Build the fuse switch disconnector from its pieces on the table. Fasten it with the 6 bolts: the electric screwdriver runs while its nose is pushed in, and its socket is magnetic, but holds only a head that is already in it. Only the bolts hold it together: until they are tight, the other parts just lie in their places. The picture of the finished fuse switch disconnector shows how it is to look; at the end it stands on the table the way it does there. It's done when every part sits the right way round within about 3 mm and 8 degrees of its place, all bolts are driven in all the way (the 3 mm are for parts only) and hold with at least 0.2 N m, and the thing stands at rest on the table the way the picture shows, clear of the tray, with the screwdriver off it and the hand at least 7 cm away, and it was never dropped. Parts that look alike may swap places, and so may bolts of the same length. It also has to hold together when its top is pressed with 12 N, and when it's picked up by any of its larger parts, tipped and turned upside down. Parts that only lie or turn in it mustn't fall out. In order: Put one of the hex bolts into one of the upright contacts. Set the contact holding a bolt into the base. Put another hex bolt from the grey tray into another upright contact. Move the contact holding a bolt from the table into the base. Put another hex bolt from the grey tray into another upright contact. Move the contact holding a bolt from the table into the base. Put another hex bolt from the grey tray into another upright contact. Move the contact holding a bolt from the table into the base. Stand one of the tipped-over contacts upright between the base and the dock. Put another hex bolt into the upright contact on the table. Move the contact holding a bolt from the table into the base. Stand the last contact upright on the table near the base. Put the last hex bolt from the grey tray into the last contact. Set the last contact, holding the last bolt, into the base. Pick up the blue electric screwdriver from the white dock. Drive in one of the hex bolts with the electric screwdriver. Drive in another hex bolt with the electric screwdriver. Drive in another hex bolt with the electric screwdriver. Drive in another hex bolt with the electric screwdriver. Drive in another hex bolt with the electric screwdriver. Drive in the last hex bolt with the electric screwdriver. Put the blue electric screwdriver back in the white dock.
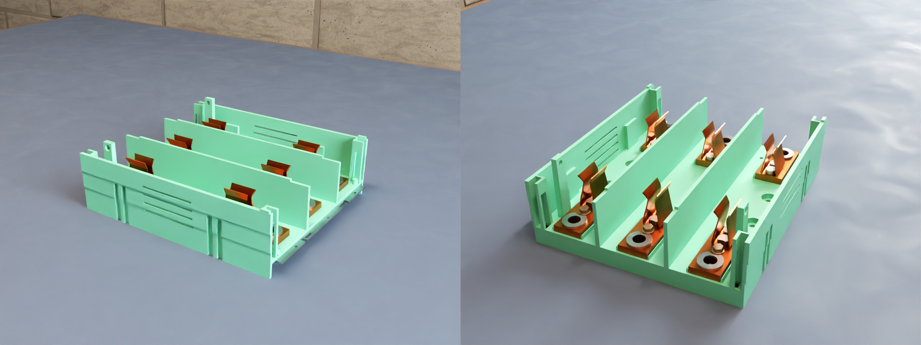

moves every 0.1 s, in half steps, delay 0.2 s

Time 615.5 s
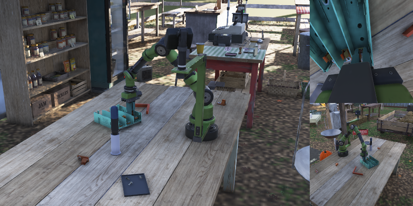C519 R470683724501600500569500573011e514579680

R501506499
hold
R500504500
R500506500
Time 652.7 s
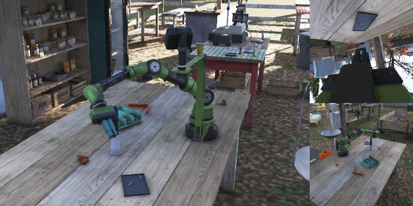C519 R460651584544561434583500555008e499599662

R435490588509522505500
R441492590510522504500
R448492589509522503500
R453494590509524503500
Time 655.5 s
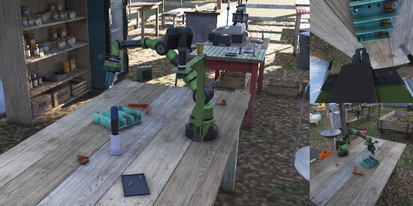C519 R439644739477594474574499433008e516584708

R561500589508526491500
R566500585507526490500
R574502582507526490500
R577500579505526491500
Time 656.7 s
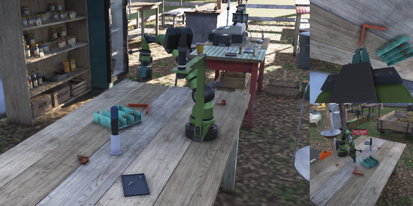C519 R485645789490599497526500403008e526585722

R599502547501524490500
R601502542501524490500
R603504534500524489500
R602506529500524489500
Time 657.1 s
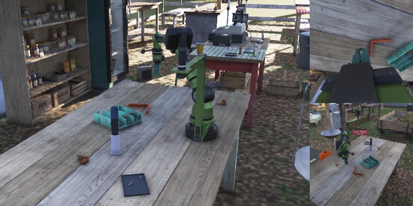C519 R505645800497600500508500400008e532586728

R604508525500524489500
R605508520498524490500
R608508517498522490500
R608508515498522490500
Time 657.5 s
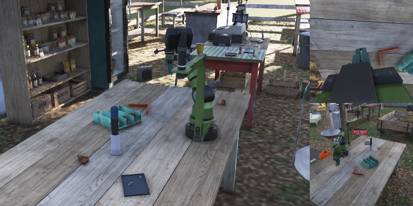C519 R531646808506600499487500401008e537586732

R608512512498522490500
R609512505498522490500
R612508499497522492500
R610508495497522492500
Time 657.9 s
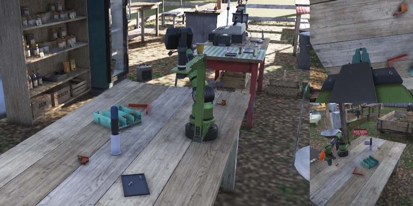C519 R554648811513599496470500405008e543588736

R606514491497520492500
R604520486496520490500
R603524482496520493500e519520521
R600534477496518493500e508528524
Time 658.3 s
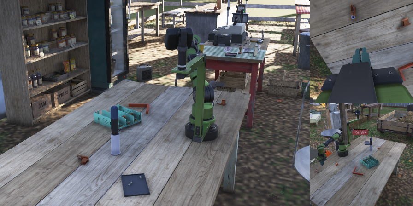C519 R578651810518598491455500411008e550590739

R594544474496518493500e503532525
R576558476496518493500
R551574482496516493500e496542527
R525578488497514494500
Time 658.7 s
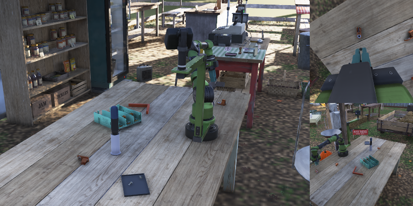C519 R599658805521597485443499418008e553595744

R508572494498512496500e488542521
R501558499498508496500
R499544499499504499500
R497528500500502500500
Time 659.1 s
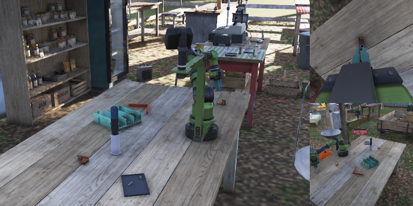C519 R606674802523595480434500425008e552604749

R499512499
hold
hold
hold
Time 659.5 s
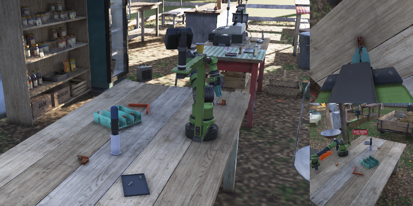C519 R606681802523595479432500426008e552607751

R500502500
R500506503
R500508503
R500506500
hold
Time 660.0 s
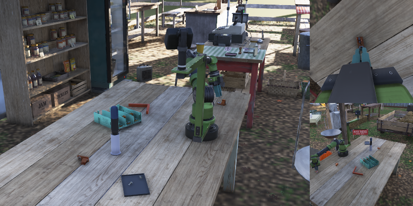C519 R606681802523595479432500426008e552608751

hold
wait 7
R501504499
R506512497
R507520496
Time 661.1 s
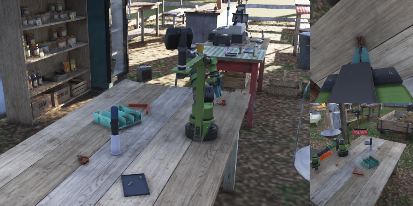C519 R606682802523595479432500426008e552608751

R510526493
R507524493
R504518496
R500512500
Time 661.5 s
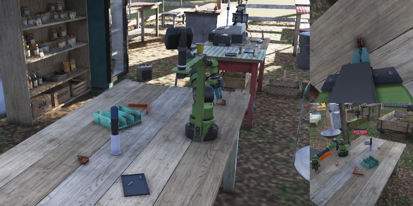C519 R607685801523595479432500426008e552609752

R500510500
R500508500
R499506499
R499504499
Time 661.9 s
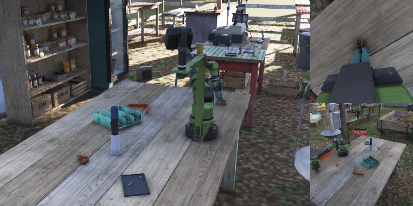C519 R608689800523595479432500426008e552611752

R500504500
R500504500
hold
hold
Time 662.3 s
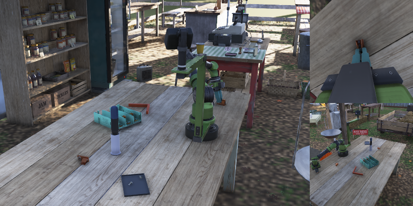C519 R608690800523595479432500426008e552611752

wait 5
R500500500500500500516
hold
hold
hold
hold
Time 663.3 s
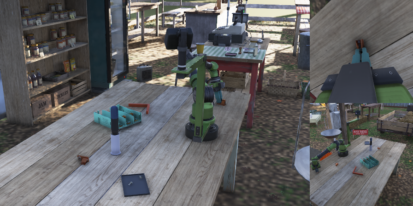C519 R608690800523595479432500426010e552611752

hold
R501500499501500501500
R504498498506500506500
R508498494509500511500
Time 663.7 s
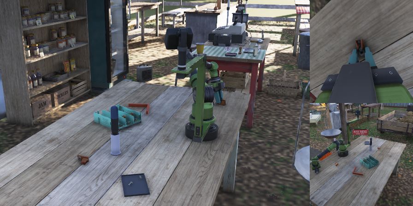C519 R608690800523595479432500426024e552611752

R513498490513500515500e511482494
R514498488515500517500e508484494
R514498488516500518500e511484494
R515498487516500518500e514484494
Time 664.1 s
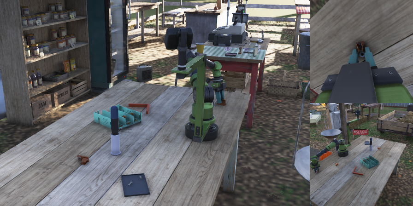C519 R610690799516598485432500426024e554608751

R515498487516500518500e515488495
R511500491513500515500e510494498
R506502494
R501504499
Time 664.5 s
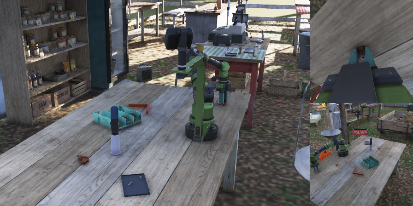C519 R613689796503600497433500426024e556605750

R500502500e494508503
hold
hold
R500502500500500500476
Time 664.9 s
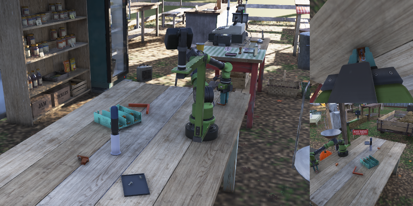C519 R613690796500600500433500426024e557605750

hold
hold
hold
hold
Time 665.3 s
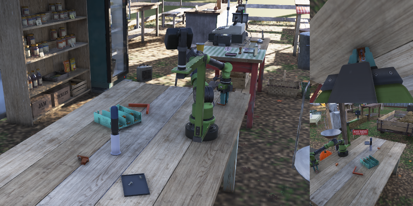C519 R613690795500600500433500426024e556606751

hold
hold
hold
hold
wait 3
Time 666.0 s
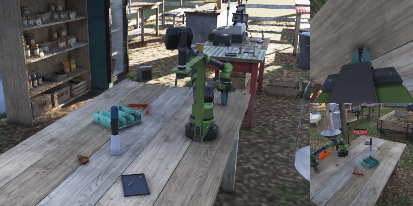C519 R613690795500600500433500426011e556606751

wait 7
R499496501
R499486501
R497472500e487496496
R491454495
R476444488e471472481
R447444480
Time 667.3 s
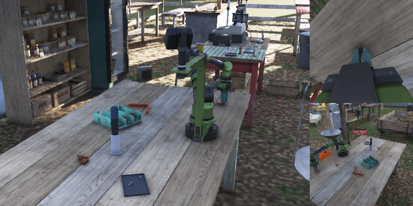C519 R613687796500600500433500426012e555605750

R422454472e441450455
R407464470
R403470468
R402476467
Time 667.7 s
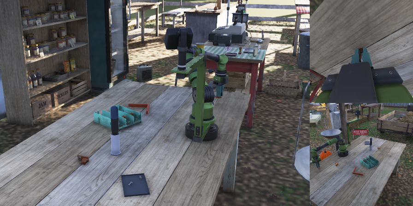C519 R602676792500600500433500426012e546597743

R400480465
R399482464
R399484464
R399488464499502501500
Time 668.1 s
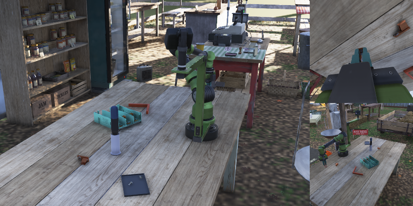C519 R581670785500600500433500426012e531589731

R400492465
R400490465
R400488465
R400490465
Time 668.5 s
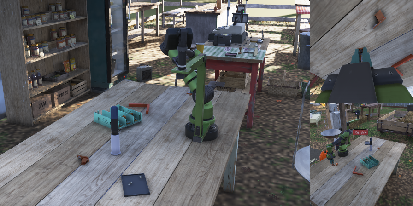C519 R560667778500600500432500427012e520585716

R400492465e459512436
R402494467
R403496465
R403496465
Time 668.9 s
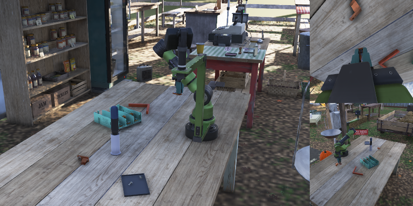C519 R538665770500600500432500427012e511586701

R400496465
R399496464499502499500
R399496464
R397496466
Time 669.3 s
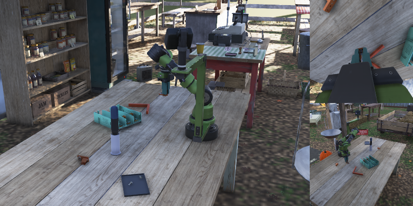C519 R516664763500600500432500427012e504589688

R397498466
R397500466
R400502465
R400504465
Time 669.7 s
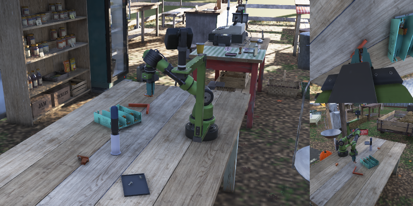C519 R494663755501600500431500427012e500594679

R402506467500500503500
R404508467
R409512468
R420514474
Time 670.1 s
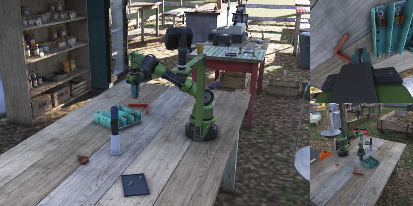C519 R473664748500600499431500427011e496600675

R436516480
R457520487
R474522492
R489518497
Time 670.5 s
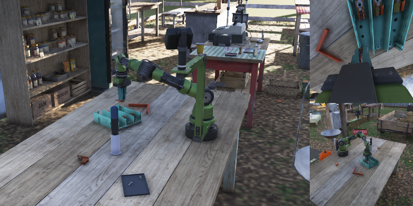C519 R455667742500600499431500427012e493607675

R497512500
hold
hold
hold
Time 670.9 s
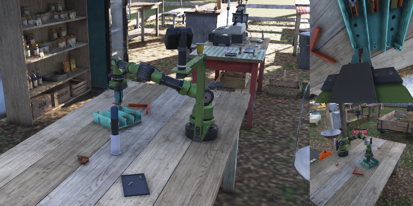C519 R452671741500600499431499427011e492610675

hold
hold
R500500500
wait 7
R500500500
R500508500
R499516499
R499532499
R497544500
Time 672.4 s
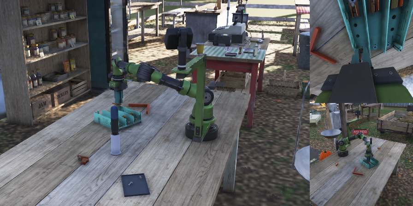C519 R452672741500600499431499427011e492610675

R500544500
R501536501
R500526500e494520497
R500516500
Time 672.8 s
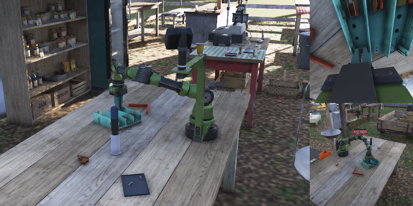C519 R451680741500600499431499427011e490614675

R499510499
R500506500
R500506500
R500506500
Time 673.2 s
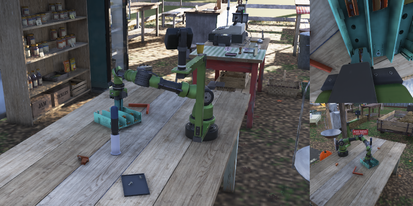C519 R451685741500600499431499427011e489617674

R500506500
R500504500
hold
hold
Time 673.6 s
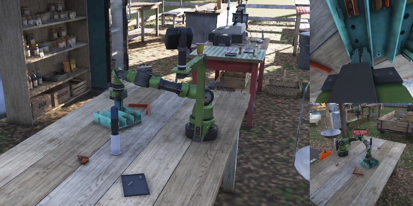C519 R451686741500600499431499427011e489618674

hold
hold
hold
hold
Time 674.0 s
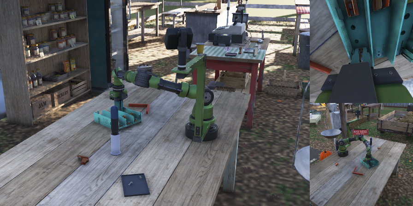C519 R451686741500600499431499427011e489618674

hold
hold
hold
hold
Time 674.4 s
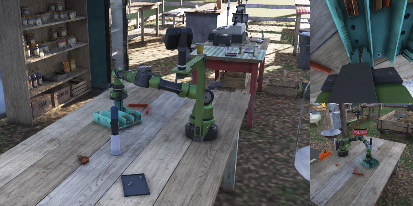C519 R451686741500600499431499427011e489618674

hold
hold
R500500500500500500514
R500500500500500500510
hold
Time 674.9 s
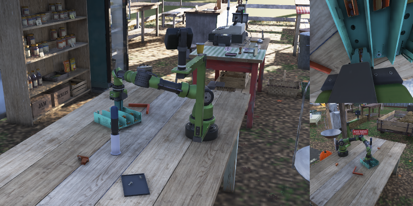C519 R451686741500600499431499427011e489618674

hold
hold
hold
hold
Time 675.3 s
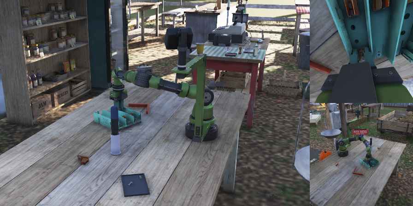C519 R451686741500600499431499427021e489618674

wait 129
R500494500
R500484500
R500468500
R500452500
R500444492500496500500
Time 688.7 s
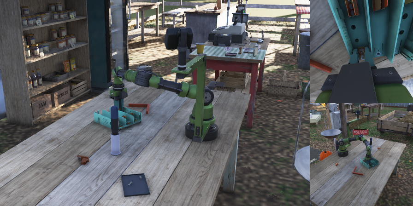C519 R451684741500600499431499427021e489617674

R497446475500490500500
R490456449500480500540
R486470423500472500540
R484482404500466500540
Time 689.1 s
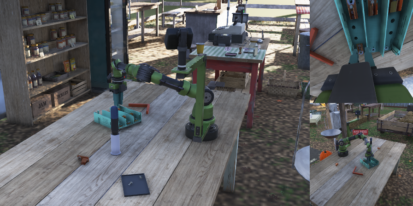C519 R451672737499600500435499424021e492610673

R481486399501460501540e527482431
R479490400502458504540
R478494399502456504530
R476498397502454507500
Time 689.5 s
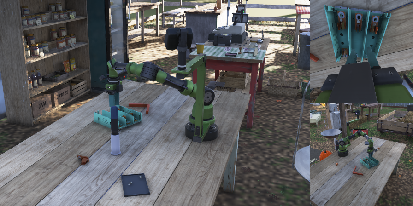C519 R447668717498600500458500409041e497605660

R476500397500454508500
R476500397500454511500
R475498396500452514500
R474498395499450516500e543462481
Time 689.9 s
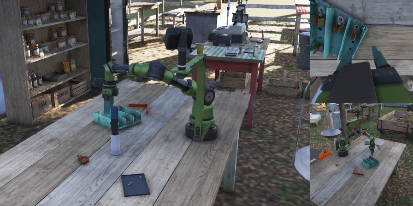C519 R442668698493600500487499401064e504601647

R475500396498450517500e544446503
R476502394495450520500e540442516
R479506392491452521500e533448526
R479506392488452521500e522456535
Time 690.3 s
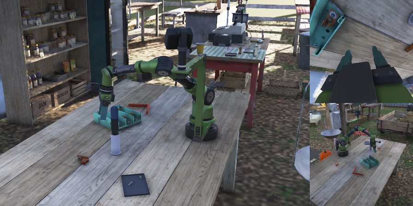C519 R436668673481598494528500404064e513594642

R479506392486452523500e509464542
R478504390482452524500e498474548
R479504389479454525500e487488543
R479508389476456522500
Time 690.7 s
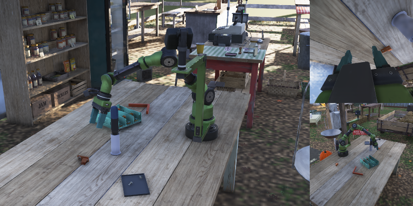C519 R431670649471593477561499421064e518584649

R481512390475458520500
R481516396475460518500
R482518400473464516500
R485524411475470512500
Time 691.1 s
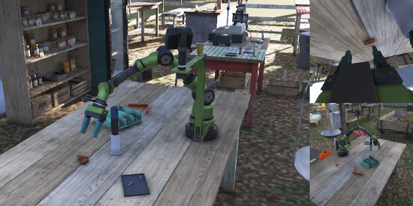C519 R427671625468582452583500445064e514585655

R488530428478474509500
R493534452483482506500
R497534477489490503500
R498530493
